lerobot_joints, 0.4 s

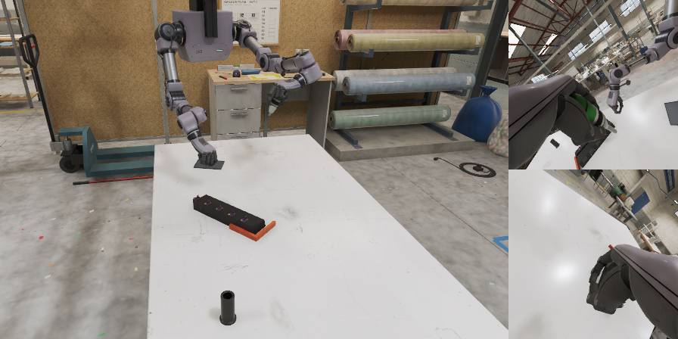R joints 20 4 77 20 -62 -35, 599 -260 117, 8 -7 -99, 87 49 3, 0, tips 16 41 108, 21 51 110, 5 45 63, -12 43 56, -28 40 51. L joints 65 -2 42 65 -102 -75, 647 50 382, -8 -45 -89, 7 89 -45, 29, tips 15 -20 124, 22 -64 125, 5 -64 124, -12 -43 56, -28 -40 51. Torso joints 563. Base. Camera 1936 -821 831, -76 46 -45, 51 86 2
{"right_j1.pos": 20.4, "right_j2.pos": 3.6, "right_j3.pos": 77.5, "right_j4.pos": 19.7, "right_j5.pos": -61.8, "right_j6.pos": -35.1, "right_grip.pos": 0, "right_thumb_x.pos": 15.8, "right_thumb_y.pos": 40.5, "right_thumb_z.pos": 108.2, "right_index_x.pos": 21.2, "right_index_y.pos": 51.4, "right_index_z.pos": 109.7, "right_middle_x.pos": 5.0, "right_middle_y.pos": 45.2, "right_middle_z.pos": 62.6, "right_ring_x.pos": -11.8, "right_ring_y.pos": 42.8, "right_ring_z.pos": 55.9, "right_little_x.pos": -27.7, "right_little_y.pos": 40.1, "right_little_z.pos": 50.7, "left_j1.pos": 64.6, "left_j2.pos": -1.9, "left_j3.pos": 41.8, "left_j4.pos": 65.2, "left_j5.pos": -101.6, "left_j6.pos": -75.1, "left_grip.pos": 30, "left_thumb_x.pos": 15.0, "left_thumb_y.pos": -20.0, "left_thumb_z.pos": 124.3, "left_index_x.pos": 22.0, "left_index_y.pos": -63.8, "left_index_z.pos": 125.0, "left_middle_x.pos": 5.0, "left_middle_y.pos": -63.5, "left_middle_z.pos": 124.5, "left_ring_x.pos": -11.8, "left_ring_y.pos": -42.6, "left_ring_z.pos": 55.6, "left_little_x.pos": -27.7, "left_little_y.pos": -39.8, "left_little_z.pos": 51.0, "t1.pos": 562.9, "forward.pos": 0.0, "left.pos": 0.0, "turn_left.pos": 0.0}

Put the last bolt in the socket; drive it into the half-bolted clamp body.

{"right_j1.pos": 20.4, "right_j2.pos": 3.6, "right_j3.pos": 77.6, "right_j4.pos": 20.6, "right_j5.pos": -61.8, "right_j6.pos": -36.2, "right_grip.pos": 0, "right_thumb_x.pos": 18.1, "right_thumb_y.pos": 45.7, "right_thumb_z.pos": 105.2, "right_index_x.pos": 20.2, "right_index_y.pos": 45.4, "right_index_z.pos": 105.7, "right_middle_x.pos": 5.0, "right_middle_y.pos": 45.2, "right_middle_z.pos": 62.5, "right_ring_x.pos": -11.6, "right_ring_y.pos": 43.0, "right_ring_z.pos": 56.5, "right_little_x.pos": -27.5, "right_little_y.pos": 40.3, "right_little_z.pos": 51.3, "left_j1.pos": 64.8, "left_j2.pos": -1.9, "left_j3.pos": 41.6, "left_j4.pos": 65.2, "left_j5.pos": -101.7, "left_j6.pos": -75.1, "left_grip.pos": 14, "left_thumb_x.pos": 18.0, "left_thumb_y.pos": -52.1, "left_thumb_z.pos": 114.3, "left_index_x.pos": 22.0, "left_index_y.pos": -48.6, "left_index_z.pos": 119.6, "left_middle_x.pos": 4.0, "left_middle_y.pos": -49.3, "left_middle_z.pos": 118.4, "left_ring_x.pos": -11.6, "left_ring_y.pos": -42.7, "left_ring_z.pos": 55.6, "left_little_x.pos": -27.5, "left_little_y.pos": -39.9, "left_little_z.pos": 50.9, "t1.pos": 563.0, "forward.pos": 0.0, "left.pos": 0.1, "turn_left.pos": 0.0}
